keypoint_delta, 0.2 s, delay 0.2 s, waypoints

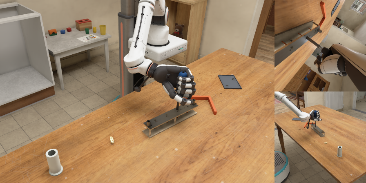R 219 557 784, 42 18 -89, 88 15 44, 0, tips 49 92 145, 29 60 90, 8 56 92, -14 51 85, -31 49 81. Base. Camera 717, 1 55 84, 100 -1 0

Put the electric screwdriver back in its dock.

R498499497517501508516502511t500500500i500501496m500510494r498509494l499507492 B500500500
